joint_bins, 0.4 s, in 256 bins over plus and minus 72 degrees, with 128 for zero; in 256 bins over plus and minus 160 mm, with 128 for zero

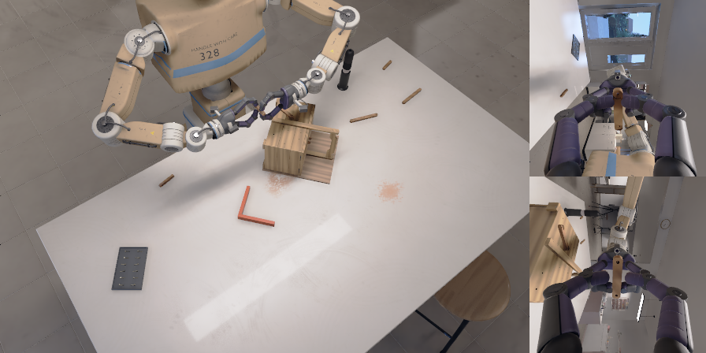R joints 61 52 -66 108 -16 35 68, 398 -63 1069, 2 100 2, 0 -2 100, 20, tips 0 -19 130, 0 17 130. L joints 84 29 -100 97 9 21 -99, 421 -75 1068, 2 -100 -1, 2 -1 100, 7, tips 0 12 129, 0 -11 130. Torso joints 454. Base. Camera 1191 -621 2135, -44 33 -84, 59 81 0

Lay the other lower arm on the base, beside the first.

128 129 128 128 128 129 128 45 128 128 128 128 128 128 128 128 128 128 128 128 128 0 128 128 128 128 129 127 128 128 128 128
